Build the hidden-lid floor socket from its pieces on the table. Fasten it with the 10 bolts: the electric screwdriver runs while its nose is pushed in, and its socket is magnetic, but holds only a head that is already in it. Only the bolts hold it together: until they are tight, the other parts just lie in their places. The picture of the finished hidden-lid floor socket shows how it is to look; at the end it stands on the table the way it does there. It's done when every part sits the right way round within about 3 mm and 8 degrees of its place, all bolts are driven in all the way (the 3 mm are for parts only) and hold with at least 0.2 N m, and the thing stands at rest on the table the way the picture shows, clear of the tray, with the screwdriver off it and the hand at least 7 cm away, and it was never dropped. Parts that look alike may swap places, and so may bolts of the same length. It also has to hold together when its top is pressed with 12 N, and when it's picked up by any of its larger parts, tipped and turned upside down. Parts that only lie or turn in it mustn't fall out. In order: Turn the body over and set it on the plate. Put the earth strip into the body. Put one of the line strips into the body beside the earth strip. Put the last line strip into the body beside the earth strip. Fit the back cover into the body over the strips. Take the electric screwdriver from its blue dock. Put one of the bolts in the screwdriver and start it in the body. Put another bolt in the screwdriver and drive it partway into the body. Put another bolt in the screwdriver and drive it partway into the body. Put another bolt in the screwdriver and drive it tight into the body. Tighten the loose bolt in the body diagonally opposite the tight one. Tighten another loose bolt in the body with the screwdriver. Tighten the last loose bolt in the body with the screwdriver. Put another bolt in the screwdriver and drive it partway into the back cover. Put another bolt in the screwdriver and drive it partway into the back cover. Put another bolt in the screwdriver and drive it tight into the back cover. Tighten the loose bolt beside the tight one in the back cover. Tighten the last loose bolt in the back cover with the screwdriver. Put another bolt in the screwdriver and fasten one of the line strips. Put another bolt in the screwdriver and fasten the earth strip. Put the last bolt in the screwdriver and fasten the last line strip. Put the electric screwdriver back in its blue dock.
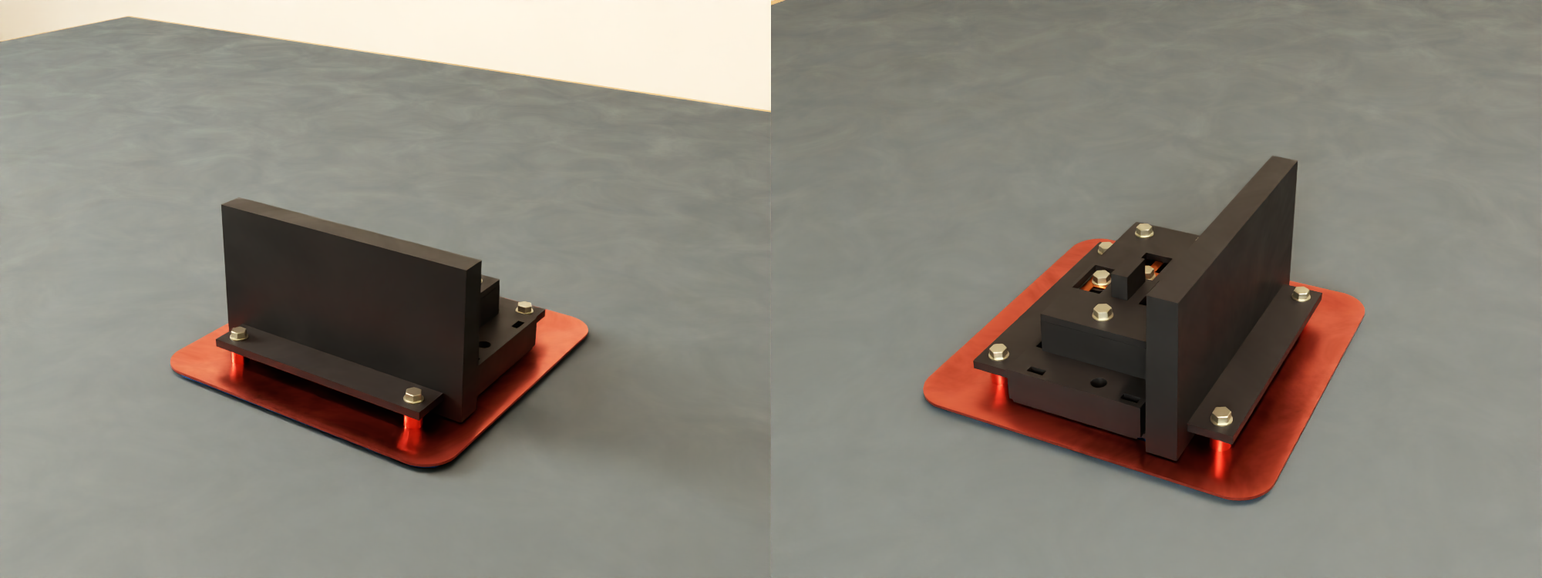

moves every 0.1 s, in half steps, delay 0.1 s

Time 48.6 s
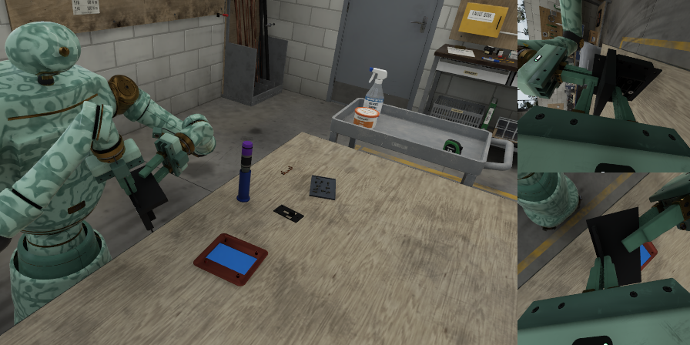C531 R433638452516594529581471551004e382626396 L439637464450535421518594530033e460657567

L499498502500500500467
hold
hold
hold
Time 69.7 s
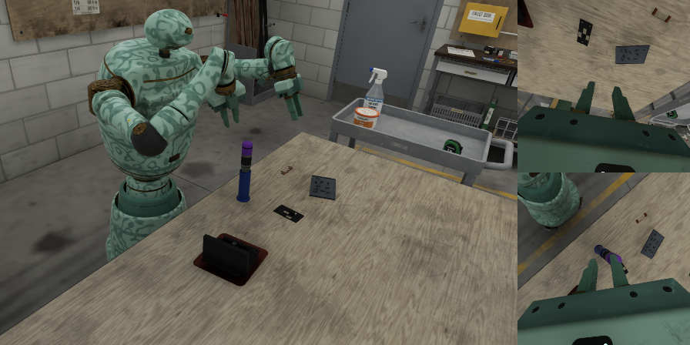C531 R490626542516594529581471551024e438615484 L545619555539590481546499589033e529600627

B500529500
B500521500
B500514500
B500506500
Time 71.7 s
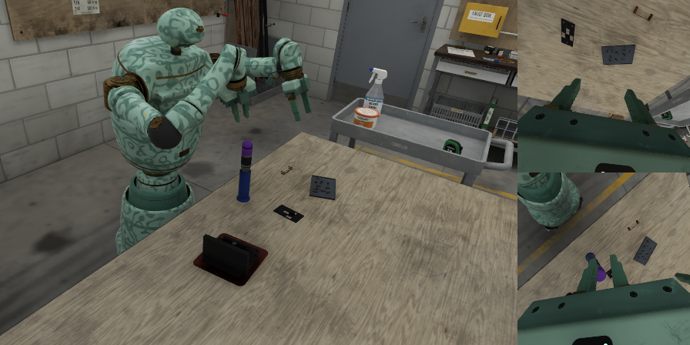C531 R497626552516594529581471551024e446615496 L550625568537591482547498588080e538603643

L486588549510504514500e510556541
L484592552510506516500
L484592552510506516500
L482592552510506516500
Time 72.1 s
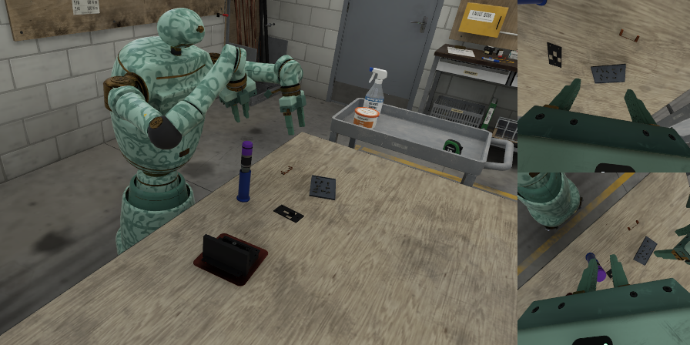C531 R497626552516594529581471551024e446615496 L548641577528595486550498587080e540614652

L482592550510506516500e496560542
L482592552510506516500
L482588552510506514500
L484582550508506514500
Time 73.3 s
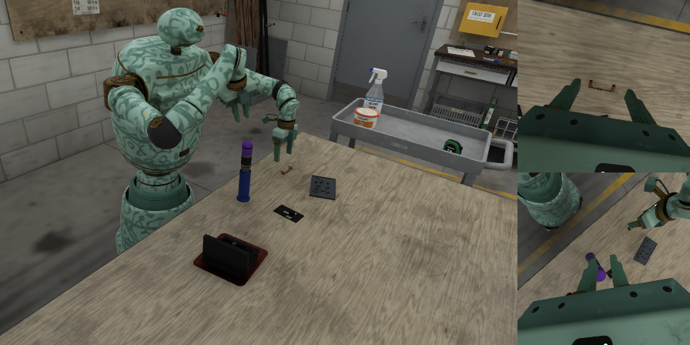C531 R497626552516594529581471551024e446615496 L541681599505600499558498581080e536636671

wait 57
L500502500
L502508500
L505518497500498502500
L509528494
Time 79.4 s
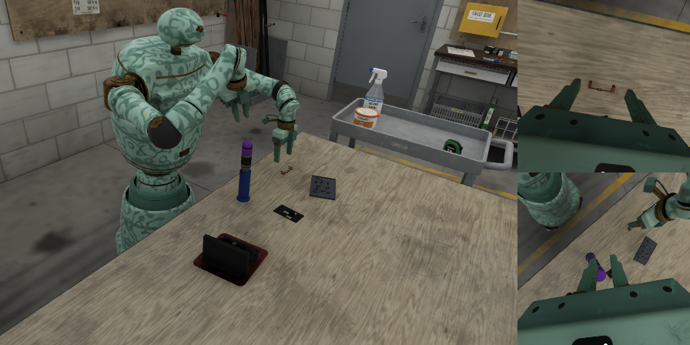C531 R497626552516594529581471551024e446615496 L541682600505600499558498581080e536637671

L511536493
L507538496
L505534497
L503528497
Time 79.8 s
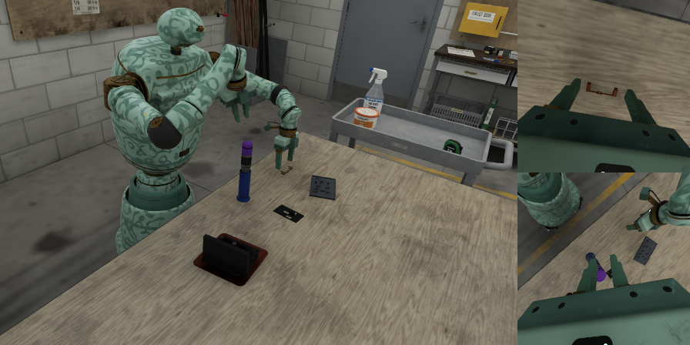C531 R497626552516594529581471551024e446615496 L543690598504600499557498582080e534641669

L500522500
L500514500
L500508500
L500504500
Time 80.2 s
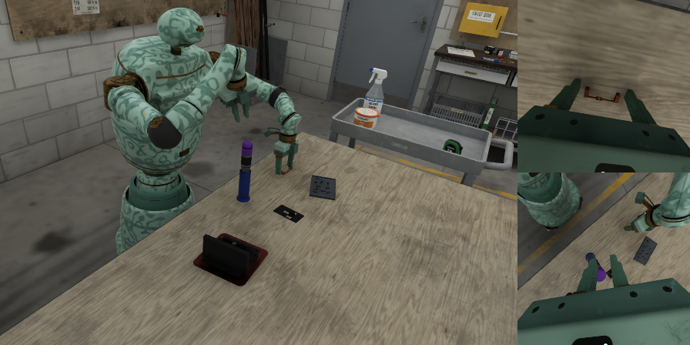C531 R497626552516594529581471551024e446615496 L544695598504600499557498582080e533644669

hold
hold
L500500502500498500496
hold
L500500500500500498496
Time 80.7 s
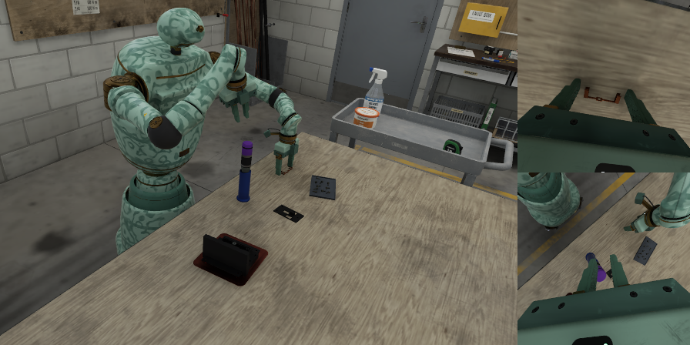C531 R497626552516594529581471551024e446615496 L544695598504600499557499582080e533645669

hold
L500500500500500500496
hold
L500500502500500500496
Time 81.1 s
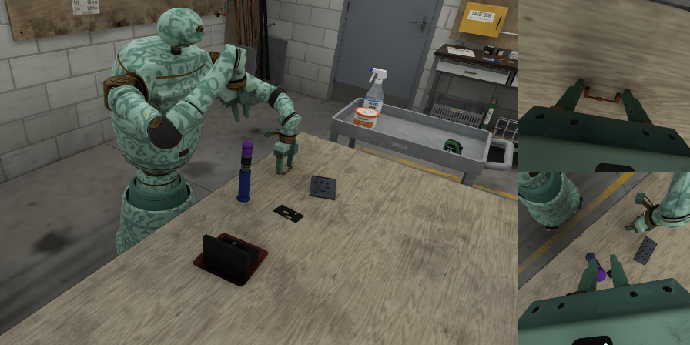C531 R497626552516594529581471551024e446615496 L544695598504600498557499582070e533645669

hold
L498500500500500500496
hold
L498500500500500500496
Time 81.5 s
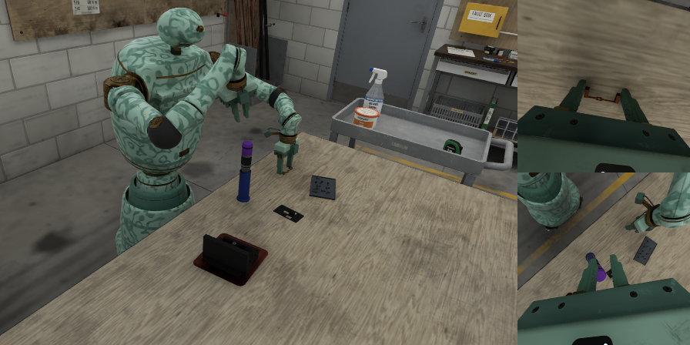C531 R497626552516594529581471551024e446615496 L544695598504600499557499582063e533645669

hold
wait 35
R498500500502502500500 L500496500
R500502500506506499540 L498486500
R500504500512514499540 L498470499500502500500
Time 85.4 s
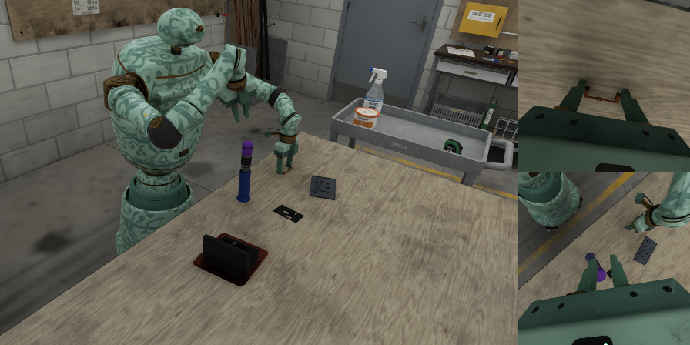C531 R497626552516594529581470550024e446615496 L544695598504600499557499582063e533644669

R498504500520520499540 L495454497500504500500e509482496
R496506501529528499516 L487440489498514500500
R498508500535534499500 L474434480497526503500
R498508500540536502500 L461430469493542504500
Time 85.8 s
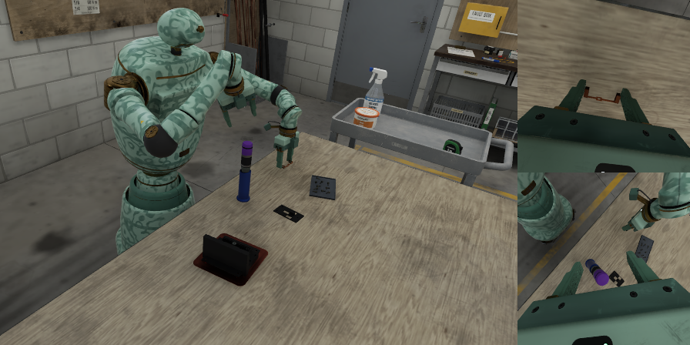C531 R496628553522589540587464533080e442622494 L542686597504600498561500579063e535641668

R498508500542536504500 L448426460489558505500
R496508501545534505500e461572500 L440424453486566503500
R496508501545532507500 L438422450484568502500
R496508499546532509500 L435420449484572500500e503484448
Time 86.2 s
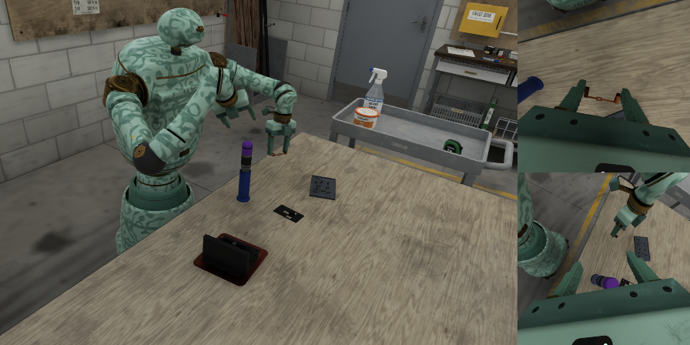C531 R496630553533574558592461497080e434636492 L533670588499599490587506549063e537634662

R496508499548530510500 L436422451482570501500
R496508499548526510500 L436424451481568499500
R498506500549522512500 L436422451478570495500e496484437
R498504500542520512500 L440428453480566495500
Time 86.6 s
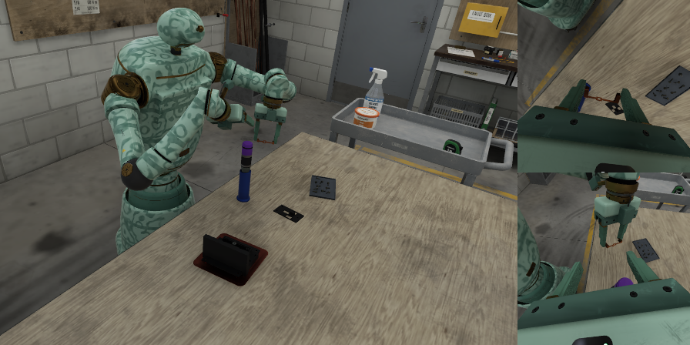C531 R495632554543554572590476464080e424651494 L519653575491597479600509497063e538630650

R498504500536516511500 L448434458480558495500
R500504500527510508500 L459448467484544496500
R498502500516504504500 L475470482489526497500e490500470
R498500500507502502500 L485484489493514498500
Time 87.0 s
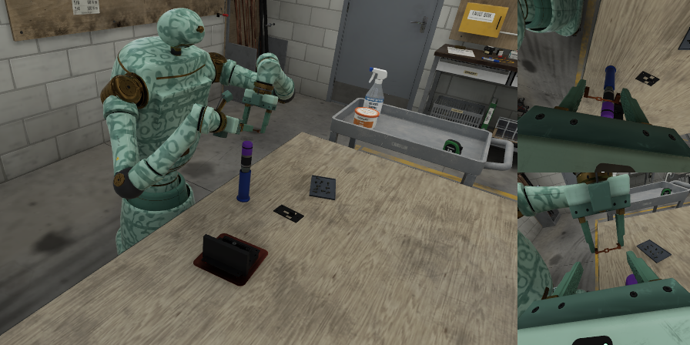C531 R495632554549537579586495450080e418660497 L508639565484595472589501455063e536626638

R500500500504502501500 L490492494498508499500
L495496497498504500500
R498500500502500500500 L498498499498502500500
R499498502502500500500
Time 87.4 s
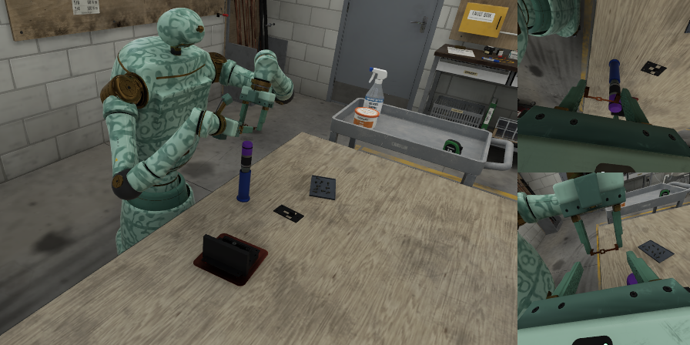C531 R495633554549534580585498448080e416661498 L505637564483594470585499448063e535627636

hold
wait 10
R500500502
R503502505e508506506
R505504511
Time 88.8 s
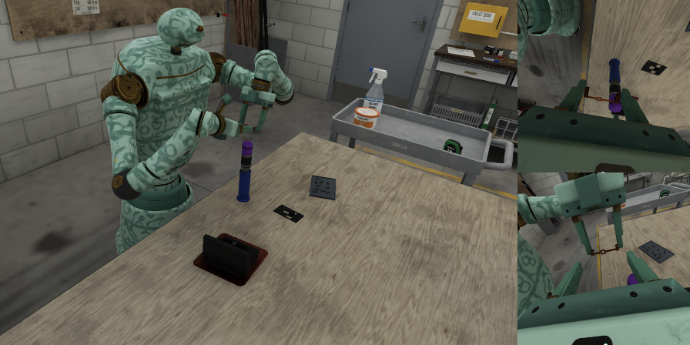C531 R495633554550533580585498448080e416661499 L505637563483594470585499447063e535627636

R510506516
R516506521498500500500
R519508526
R517508527498502500500
